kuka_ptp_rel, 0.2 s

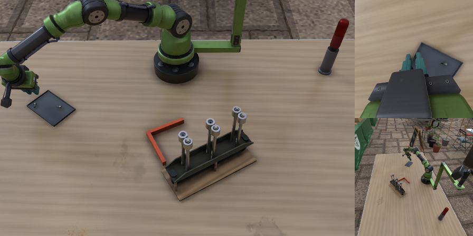R joints 54 56 -16 64 -36 88 96, 162 -491 53, -43 1 -90, 3 100 -1, 14. Camera 1025 34 956, -63 -2 -78, -1 100 -2

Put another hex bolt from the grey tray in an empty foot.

PTP_REL {A1 0.03, A2 0.02, A3 0.00, A4 0.00, A5 0.02, A6 -0.05, A7 -0.01}
GRIP(17.3)
